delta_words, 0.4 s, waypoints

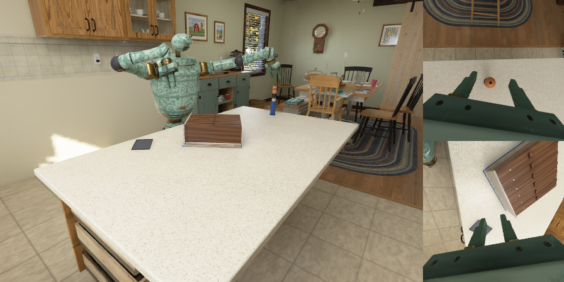R -239 186 1456, 22 93 -30, 88 -32 -34, 31. L 506 175 1912, 43 85 31, 59 0 -81, 70. Base. Camera 1240, 0 35 94, 100 0 0

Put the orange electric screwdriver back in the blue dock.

done
